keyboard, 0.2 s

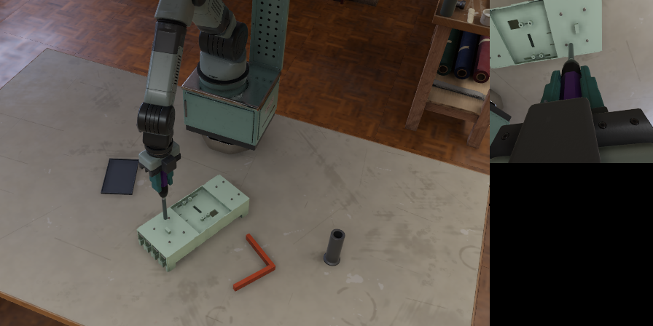R -170 1115 1006, 0 100 0, -70 0 -71, 27. Camera 1347, 3 72 70, 100 -4 0

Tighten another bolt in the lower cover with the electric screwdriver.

> d4 f2 w3 x27
